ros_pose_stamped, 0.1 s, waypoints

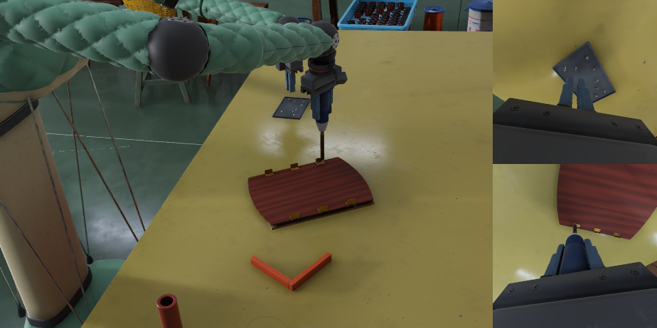R 799 166 943, -1 3 -100, -54 -84 -2, 36. L 622 556 823, -1 0 -100, 62 -78 0, 9. Camera 1040 -1172 1655, -28 80 -54, 96 28 -9
right_pose: {position: {x: 0.7991, y: 0.1660, z: 0.9429}, orientation: {x: -0.960, y: 0.281, z: 0.010, w: 0.012}}
right_gripper: {position: 0.0359}
left_pose: {position: {x: 0.6219, y: 0.5560, z: 0.8230}, orientation: {x: -0.944, y: -0.330, z: 0.003, w: 0.001}}
left_gripper: {position: 0.0093}

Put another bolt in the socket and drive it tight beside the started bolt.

right_pose: {position: {x: 0.7993, y: 0.1672, z: 0.9412}, orientation: {x: -0.960, y: 0.281, z: 0.009, w: 0.012}}
right_gripper: {position: 0.0000}
left_pose: {position: {x: 0.6215, y: 0.5555, z: 0.8230}, orientation: {x: -0.942, y: -0.335, z: 0.004, w: -0.003}}
left_gripper: {position: 0.0097}
